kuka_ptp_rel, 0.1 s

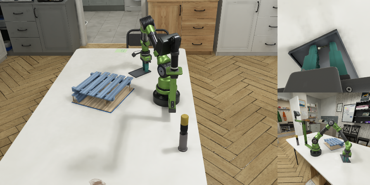R joints 50 37 -24 105 9 48 56, 153 -393 15, 0 0 -100, -44 90 0, 22. Camera 27 1501 971, 8 -85 -52, -100 -8 -3

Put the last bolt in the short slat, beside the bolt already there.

GRIP(0.0)
